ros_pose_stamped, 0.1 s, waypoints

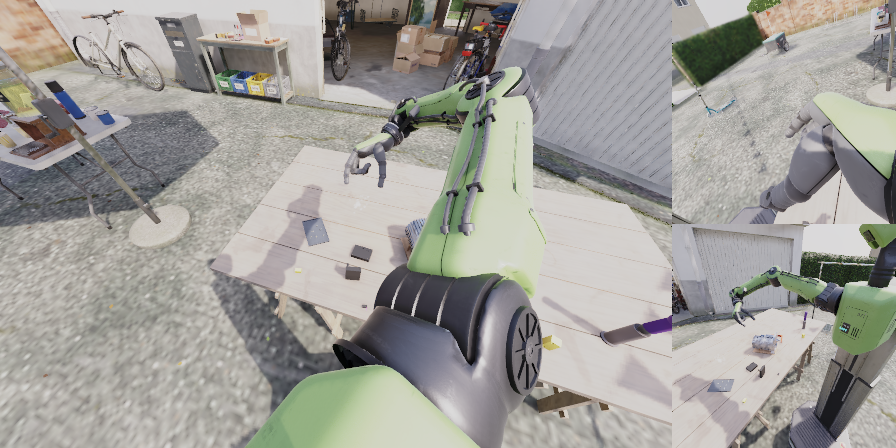R 362 -457 432, -43 66 -61, 84 53 -2, 51, tips 15 2 124, 15 92 125, 6 44 75, -10 40 67. Base. Head -48 50. Camera 102 -58 815, 43 -48 -77, -74 -67 0
pose: {position: {x: 0.3624, y: -0.4571, z: 0.4321}, orientation: {x: -0.436, y: -0.784, z: -0.206, w: 0.391}}
gripper: {position: 0.0506}
thumb: {thumb_x: 0.0153, thumb_y: 0.0020, thumb_z: 0.1245}
index: {index_x: 0.0152, index_y: 0.0916, index_z: 0.1251}
middle: {middle_x: 0.0063, middle_y: 0.0436, middle_z: 0.0745}
ring: {ring_x: -0.0103, ring_y: 0.0399, ring_z: 0.0666}
base: {forward: 0.0000, left: 0.0000, turn_left: 0.000}
head: {pan: -0.838, tilt: 0.871}

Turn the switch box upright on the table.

pose: {position: {x: 0.3628, y: -0.4572, z: 0.4269}, orientation: {x: -0.434, y: -0.786, z: -0.205, w: 0.389}}
gripper: {position: 0.0505}
thumb: {thumb_x: 0.0152, thumb_y: 0.0019, thumb_z: 0.1245}
index: {index_x: 0.0142, index_y: 0.0916, index_z: 0.1253}
middle: {middle_x: 0.0056, middle_y: 0.0436, middle_z: 0.0742}
ring: {ring_x: -0.0104, ring_y: 0.0399, ring_z: 0.0666}
base: {forward: 0.0002, left: 0.0000, turn_left: 0.000}
head: {pan: -0.822, tilt: 0.878}
